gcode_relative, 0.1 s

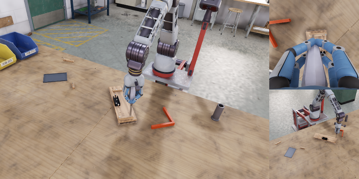R 873 -5 160, 0 -2 -100, 60 -80 1, 0, tips 21 -2 144, 18 8 145, -18 3 145, -18 -6 144. Base. Camera 1562 265 764, -75 -28 -59, -42 91 9

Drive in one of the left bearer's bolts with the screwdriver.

G91 G1 X0.5 Y0.6 Z0.1 A0.0 B0.0 C-4.4 S0.0
